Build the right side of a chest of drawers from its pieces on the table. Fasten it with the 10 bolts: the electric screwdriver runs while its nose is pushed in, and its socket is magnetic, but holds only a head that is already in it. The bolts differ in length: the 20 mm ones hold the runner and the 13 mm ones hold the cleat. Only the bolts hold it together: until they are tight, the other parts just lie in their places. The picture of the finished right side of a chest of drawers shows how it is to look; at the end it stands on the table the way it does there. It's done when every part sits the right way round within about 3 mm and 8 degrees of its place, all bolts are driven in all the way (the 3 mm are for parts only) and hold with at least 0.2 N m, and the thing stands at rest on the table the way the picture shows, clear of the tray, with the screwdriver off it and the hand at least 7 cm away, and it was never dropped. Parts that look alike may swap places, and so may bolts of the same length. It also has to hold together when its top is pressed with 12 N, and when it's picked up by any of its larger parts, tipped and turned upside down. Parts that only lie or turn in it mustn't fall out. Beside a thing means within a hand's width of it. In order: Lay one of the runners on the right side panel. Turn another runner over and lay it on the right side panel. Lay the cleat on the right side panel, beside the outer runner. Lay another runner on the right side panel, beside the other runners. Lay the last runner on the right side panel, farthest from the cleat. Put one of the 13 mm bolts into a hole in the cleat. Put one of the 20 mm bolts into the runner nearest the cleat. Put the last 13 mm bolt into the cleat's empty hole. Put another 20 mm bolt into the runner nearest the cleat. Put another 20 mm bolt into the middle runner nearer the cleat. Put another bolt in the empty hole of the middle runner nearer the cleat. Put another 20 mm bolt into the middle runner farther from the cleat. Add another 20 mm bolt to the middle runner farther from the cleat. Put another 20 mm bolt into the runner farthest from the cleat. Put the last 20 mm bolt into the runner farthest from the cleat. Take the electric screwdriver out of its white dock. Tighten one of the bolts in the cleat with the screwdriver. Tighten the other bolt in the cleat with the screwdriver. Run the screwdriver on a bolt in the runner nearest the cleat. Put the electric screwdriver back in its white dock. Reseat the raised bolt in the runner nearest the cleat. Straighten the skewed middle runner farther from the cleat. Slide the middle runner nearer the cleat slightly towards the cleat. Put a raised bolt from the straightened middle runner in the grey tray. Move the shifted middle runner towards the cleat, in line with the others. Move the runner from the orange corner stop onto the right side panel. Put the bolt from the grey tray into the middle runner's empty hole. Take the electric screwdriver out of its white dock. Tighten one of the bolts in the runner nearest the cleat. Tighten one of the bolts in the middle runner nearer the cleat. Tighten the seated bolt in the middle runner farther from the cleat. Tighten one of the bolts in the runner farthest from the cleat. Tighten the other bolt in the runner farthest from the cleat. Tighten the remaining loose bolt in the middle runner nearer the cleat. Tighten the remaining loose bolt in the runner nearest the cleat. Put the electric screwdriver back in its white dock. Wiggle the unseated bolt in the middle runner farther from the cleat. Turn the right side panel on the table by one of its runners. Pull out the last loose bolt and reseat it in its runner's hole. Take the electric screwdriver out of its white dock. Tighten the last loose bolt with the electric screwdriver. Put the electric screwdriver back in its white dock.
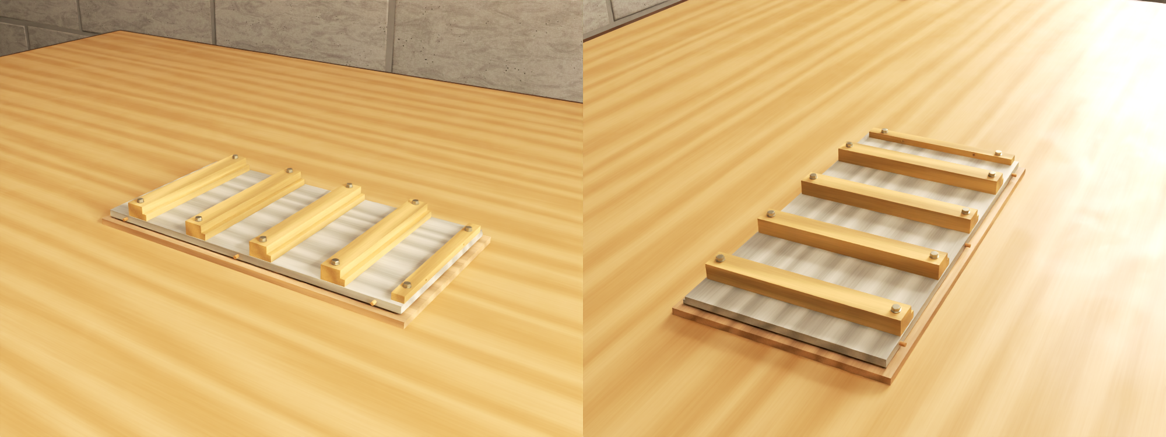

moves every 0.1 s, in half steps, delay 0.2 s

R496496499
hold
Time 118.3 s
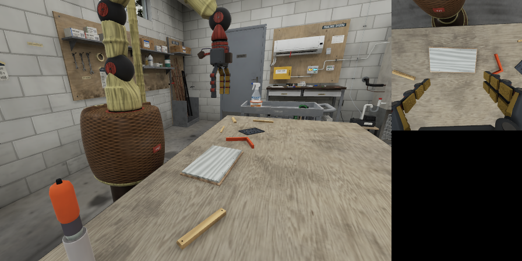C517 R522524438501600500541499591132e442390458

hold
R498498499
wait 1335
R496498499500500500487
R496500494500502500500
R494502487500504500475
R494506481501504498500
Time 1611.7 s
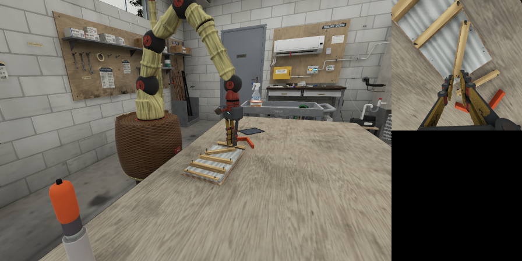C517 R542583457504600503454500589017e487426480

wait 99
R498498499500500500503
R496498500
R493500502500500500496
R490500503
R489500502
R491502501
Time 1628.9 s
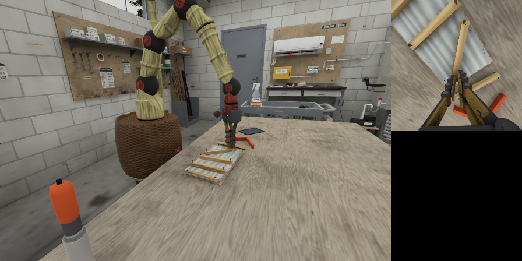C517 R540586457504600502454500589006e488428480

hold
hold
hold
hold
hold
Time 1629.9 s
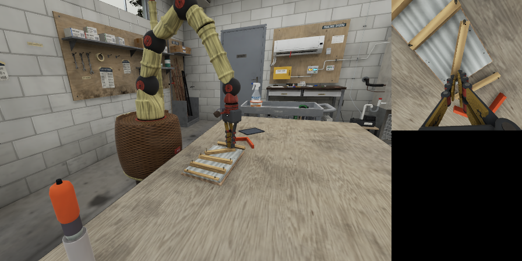C517 R540586457504600502454500589006e488428480

hold
hold
hold
hold
hold
hold
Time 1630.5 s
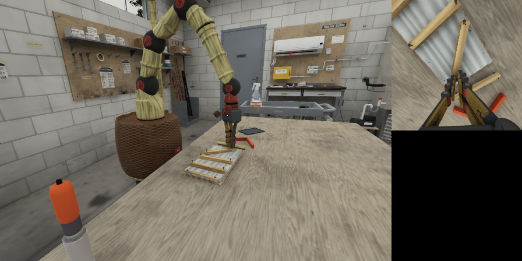C517 R540586457504600502454500589006e488428480

hold
hold
hold
hold
hold
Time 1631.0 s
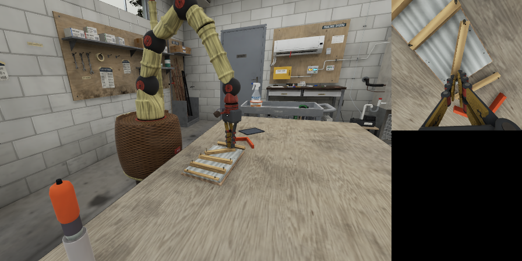C517 R540586457504600503454499589006e488428480

hold
hold
hold
hold
hold
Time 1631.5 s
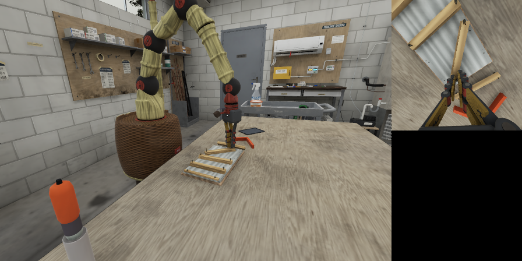C517 R540586457504600502454500589006e488428480

hold
hold
hold
hold
hold
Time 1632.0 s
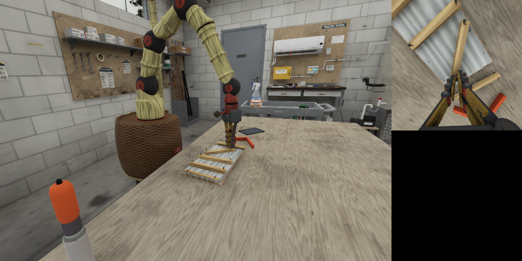C517 R540586457504600503454499589006e488428480

hold
hold
R496496499501500498500
R496496499501500496500
R496496500504500495500
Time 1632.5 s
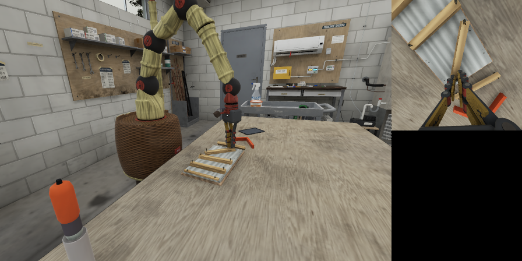C517 R540586457504600502454500589006e488428480

R496496500505500493500
R496498499505502491500
R496498499505502491500
R496496499504500491500
R498494499504500491500
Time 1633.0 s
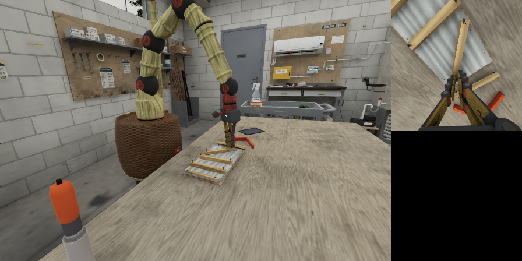C517 R540586457508600505454499589006e486427479

R498494499505500491500
R498496499505500491500
R498496499504500489500
R498496499504500489500
R498498499506500490500
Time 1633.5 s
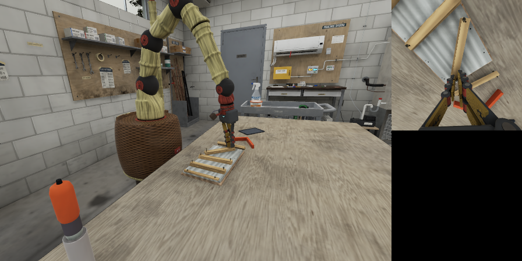C517 R540585457515599509454499589006e483427477

R499498497506500490500
R498498499504500491500
R498498499503500493500
hold
R500498500
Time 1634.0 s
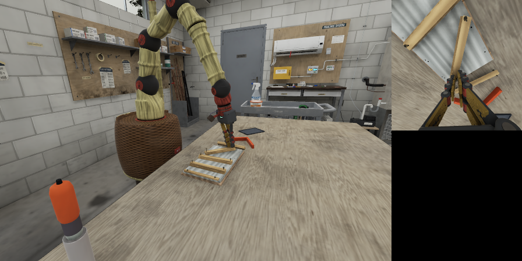C517 R539585457521597512454499589006e480427476

hold
hold
hold
hold
hold
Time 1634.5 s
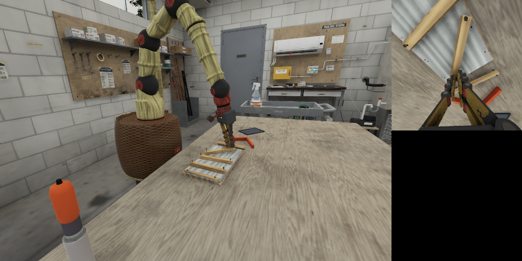C517 R539585457522597513454499589006e480427476

hold
hold
hold
hold
hold
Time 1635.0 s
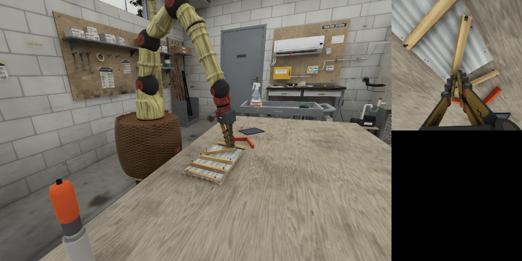C517 R540585457522597513454499589006e480427476

hold
hold
hold
hold
hold
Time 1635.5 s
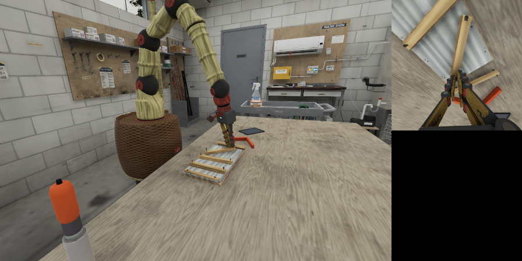C517 R540585457523597513454499589006e480427476

hold
hold
hold
hold
hold
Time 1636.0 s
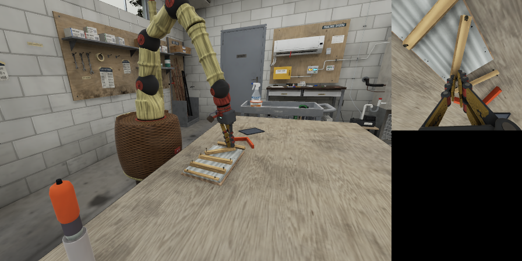C517 R540585457523597513454499589006e479427476

hold
hold
hold
hold
hold
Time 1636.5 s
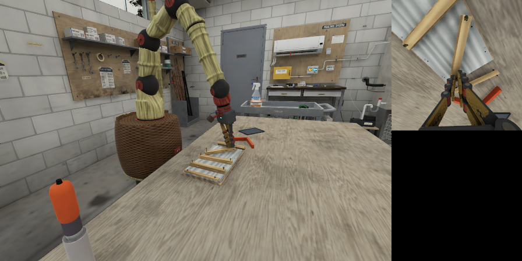C517 R540585457523597513454499589006e479427476

hold
hold
hold
hold
hold
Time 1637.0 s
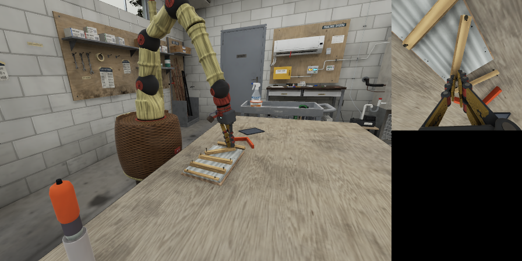C517 R540585457523597513454499589006e479427476

hold
hold
hold
hold
hold
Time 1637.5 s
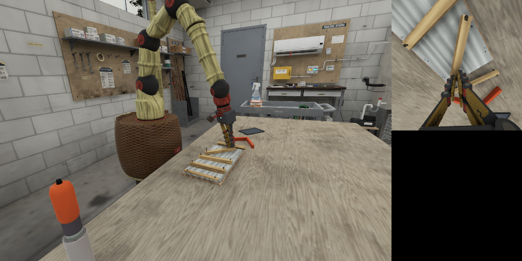C517 R540585457523597513454499589006e479427476

hold
hold
hold
hold
hold
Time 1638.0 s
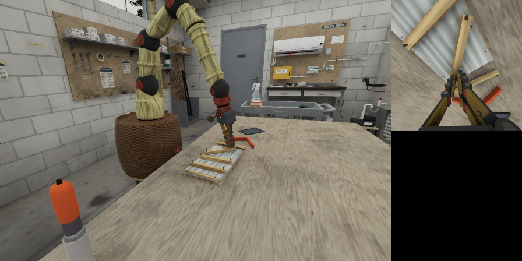C517 R540585457523596513454499589006e479427476

hold
hold
hold
hold
hold
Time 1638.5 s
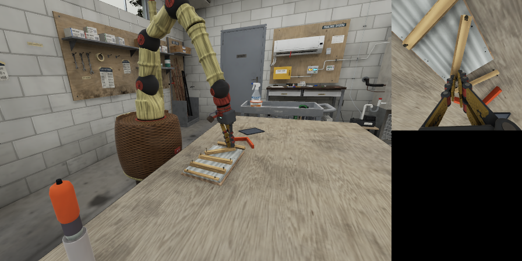C517 R540585457523596513454499589006e479427476

hold
hold
hold
hold
hold
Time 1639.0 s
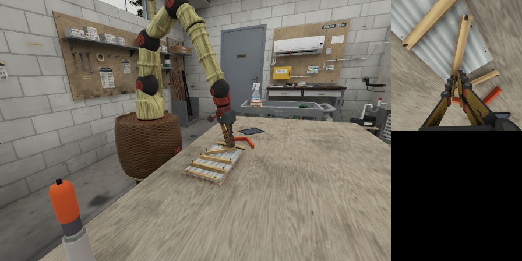C517 R540585457523596513454499589006e479427476

hold
hold
hold
hold
hold
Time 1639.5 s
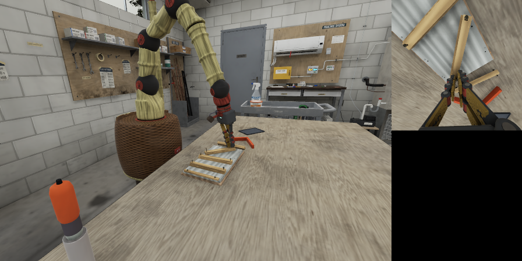C517 R540585457523596513454499589006e479427476

hold
hold
hold
hold
hold
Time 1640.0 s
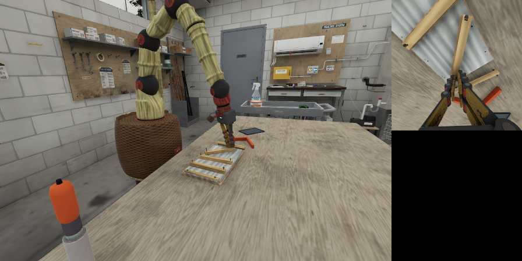C517 R540585457523596513454499589006e479427476

hold
hold
hold
hold
hold
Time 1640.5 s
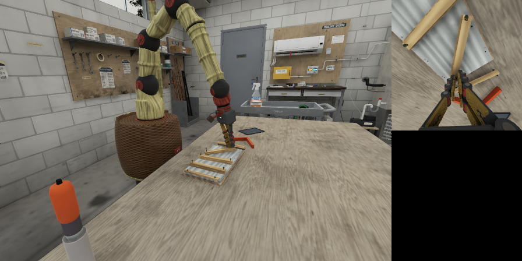C517 R540585457523596513454499589006e479427476

hold
hold
hold
hold
hold
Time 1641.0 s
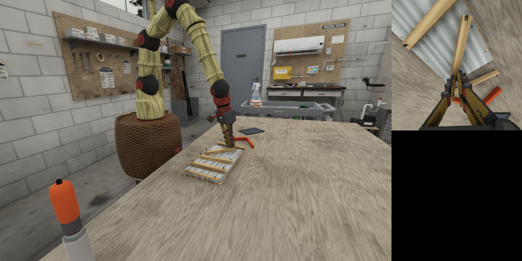C517 R540585457523596513454499589006e479427476

hold
hold
hold
hold
hold
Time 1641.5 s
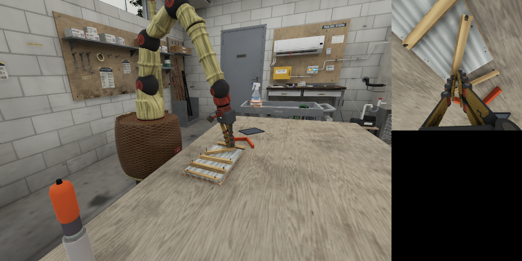C517 R540585457523596513454499589006e479427476

hold
hold
hold
hold
hold
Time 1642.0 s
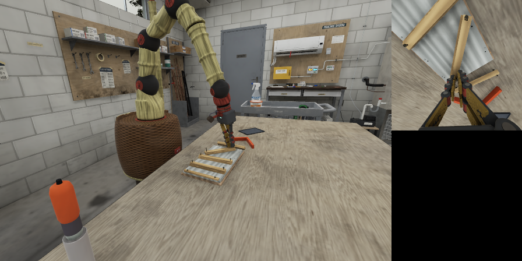C517 R540585457523596513454499589006e479427476

hold
hold
hold
hold
hold
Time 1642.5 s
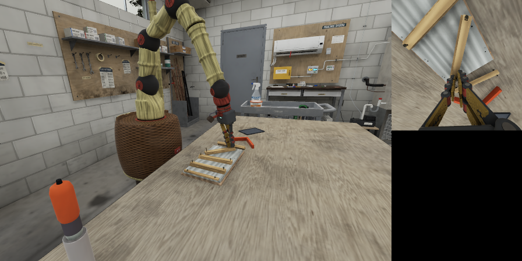C517 R540585457523596513454499589006e479427476

hold
hold
hold
hold
hold
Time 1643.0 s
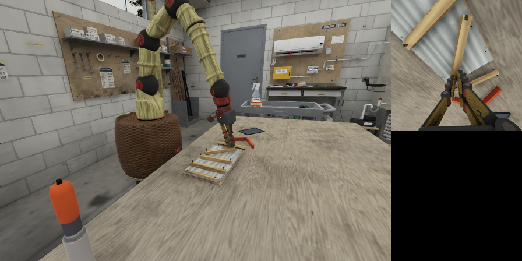C517 R540585457523596513454499589006e479427476

hold
hold
hold
hold
hold
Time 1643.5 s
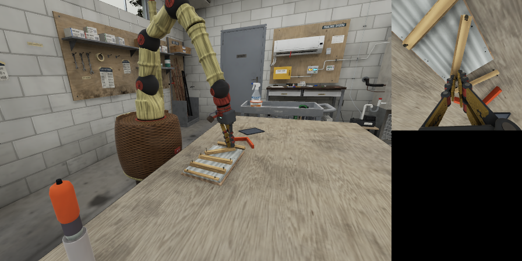C517 R540585457523596513454499589006e479427476

hold
hold
hold
hold
hold
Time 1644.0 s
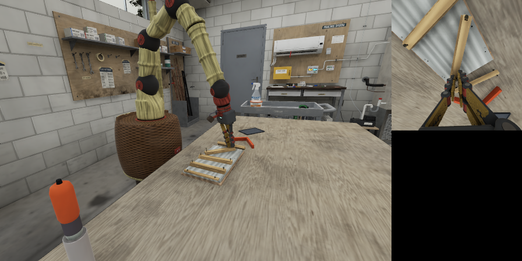C517 R540585457523596513454499589006e479427476

hold
hold
hold
hold
hold
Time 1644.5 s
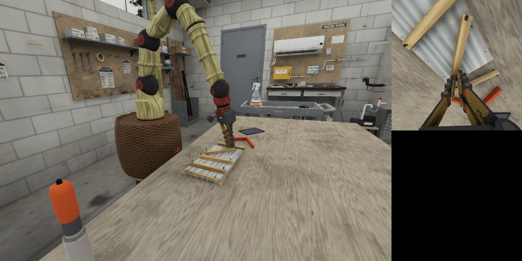C517 R540585457523596513454499589006e479427476

hold
hold
hold
hold
hold
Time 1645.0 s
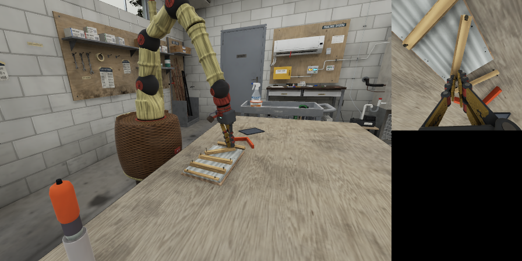C517 R540585457523596513454499589006e479427476

hold
hold
hold
hold
hold
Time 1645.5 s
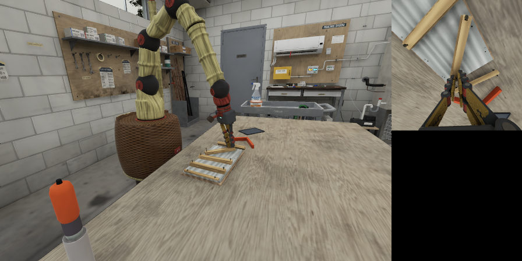C517 R540585457523596513454499589006e479427476

hold
hold
hold
hold
hold
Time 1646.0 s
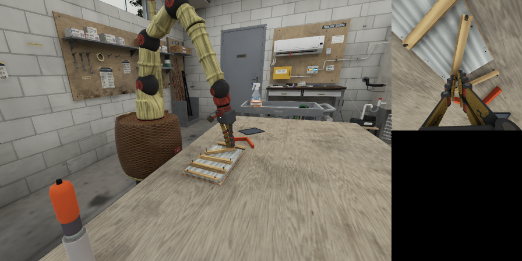C517 R540585457523596513454499589006e479427476

hold
hold
hold
hold
hold
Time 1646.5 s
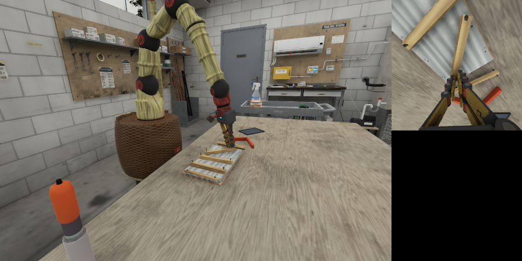C517 R540585457523596513454499589006e479427476

hold
hold
hold
hold
hold
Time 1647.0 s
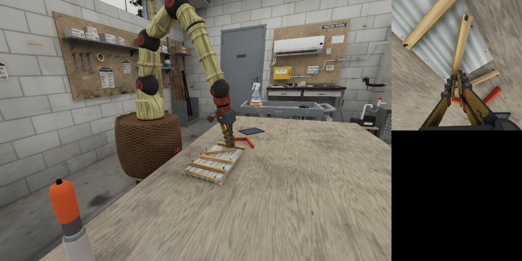C517 R540585457523596513454499589006e479427476

hold
hold
hold
hold
hold
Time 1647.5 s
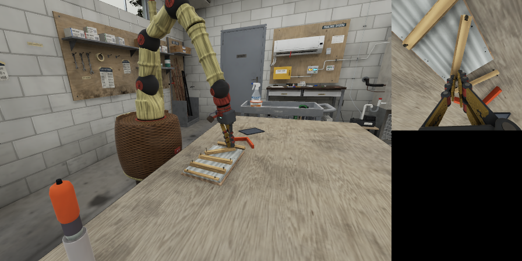C517 R540585457523596513454499589006e479427476

hold
hold
R498498499501500498500
R498498499501500496500
R498498499502500494500
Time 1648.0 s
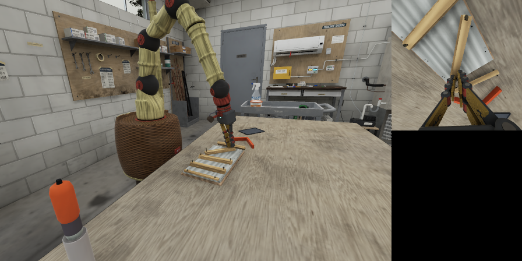C517 R540585457523596513454499589006e479427476

R496498499504500491500e495506492
R496498500504500489500
R496498500506500490500
R496498499507500488500
R496498499505500487500
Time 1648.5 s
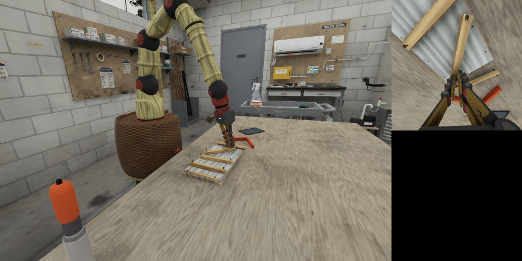C517 R539585457526595514454500589006e478428475

R497498501505500487500
R500496500504500489500
hold
hold
hold
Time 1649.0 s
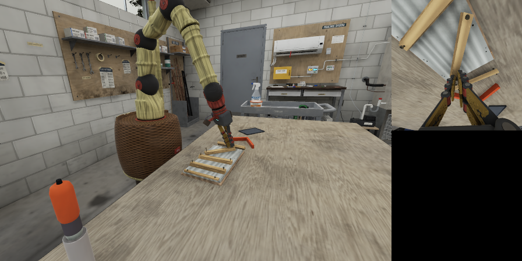C517 R539585457534592518454499589006e474430475

hold
R497498501501500498500
hold
hold
hold
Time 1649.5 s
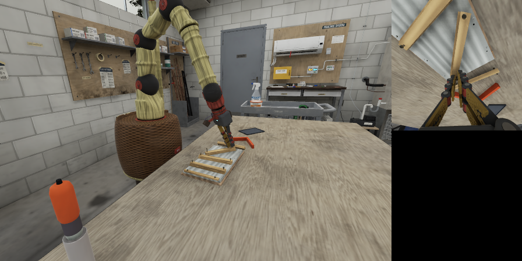C517 R539585457535592519454500589005e473430475

hold
hold
hold
hold
hold
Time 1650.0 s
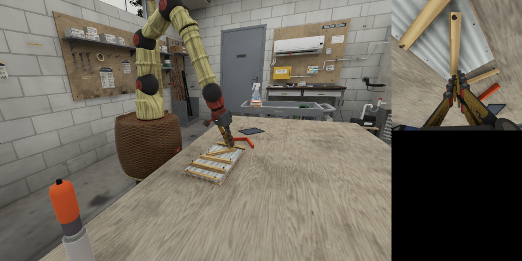C517 R539585457536592519454500589000e473430475

hold
hold
hold
hold
hold
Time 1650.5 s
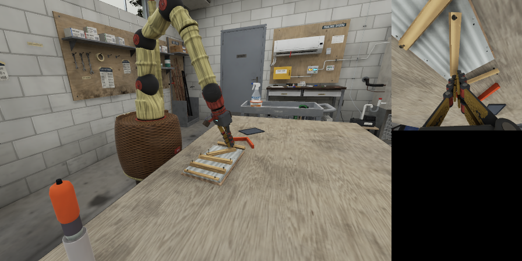C517 R539585457536592519454500589000e473430475

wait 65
R498496499500500500514
R497496501500500500509
hold
hold
hold
hold
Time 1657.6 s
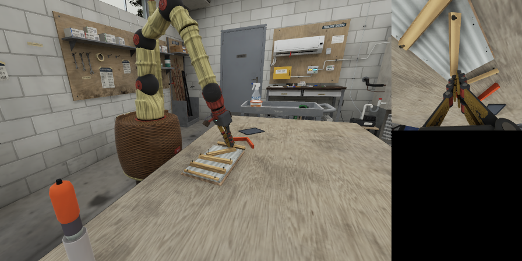C517 R539585457535592519454500589002e473430475

R498496499500500500508
hold
hold
hold
hold
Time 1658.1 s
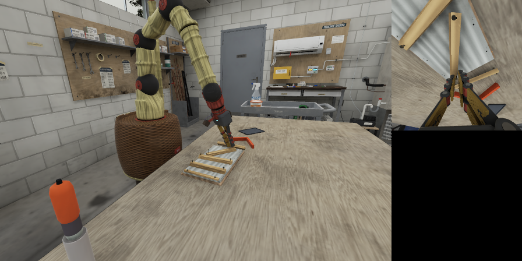C517 R539585457535592519454500589008e473430475

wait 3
R497496501500500500504
R497494501
R498490499
R500486500499500502500
R499486502496500505500
